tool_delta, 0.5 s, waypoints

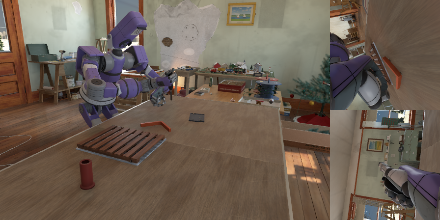R 76 170 1332, 78 -51 37, 49 13 -86, 0, tips 66 95 79, 21 34 77, 5 29 64, -11 28 61. L -8 386 1361, 55 38 -74, 84 -24 50, 0, tips 17 -41 106, 19 -51 108, 7 -45 63, -10 -43 56. Base. Camera 1237, 1 29 96, 100 -2 0

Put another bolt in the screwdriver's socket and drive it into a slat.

R500500500500500500500t498501500i500500496m500502497r500501498 L498513508t503484487i501507498m500500500r500500500
